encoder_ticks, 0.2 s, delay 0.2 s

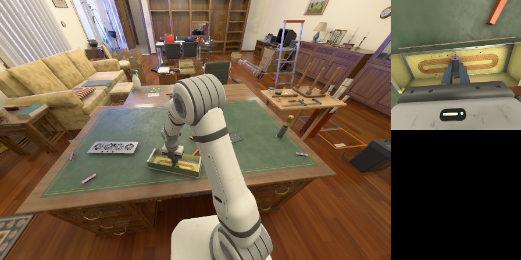R joints -26 30 116 0 34 -134, 481 205 54, 0 0 -100, -34 -94 0, 15. Torso joints 430. Base. Camera 7 140 709, 74 -9 -66, -12 -99 0
1751,2393,3373,2044,2429,521,15,430,0,0,2048

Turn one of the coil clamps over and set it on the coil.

1747,2411,3381,2021,2396,545,0,430,0,0,2048
